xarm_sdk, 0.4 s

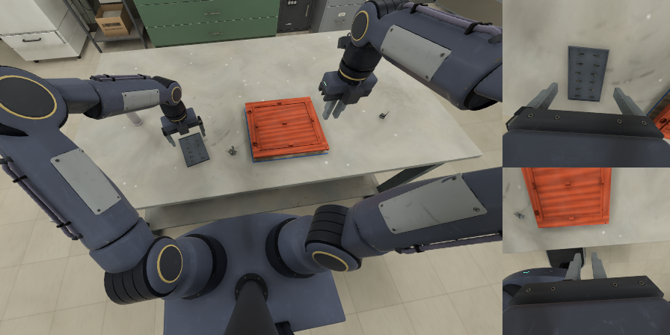R 372 -291 282, 0 0 -100, 1 -100 0, 19. L 506 161 83, 0 0 -100, 26 -97 0, 108. Base. Camera 35 -10 689, 45 -7 -89, -16 -99 0
right.set_servo_cartesian([372.2, -291.1, 281.6, -179.8, 0.2, 0.3])
right.set_gripper_position(149)
left.set_servo_cartesian([506.1, 160.6, 82.9, 179.9, 0.0, 15.0])
left.set_gripper_position(833)
base.move(0.0, 0.0, 0.0)

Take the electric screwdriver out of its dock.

right.set_servo_cartesian([396.2, -305.4, 281.7, -179.7, 0.3, -2.6])
right.set_gripper_position(234)
left.set_servo_cartesian([501.9, 164.8, 109.4, 180.0, 0.0, 14.5])
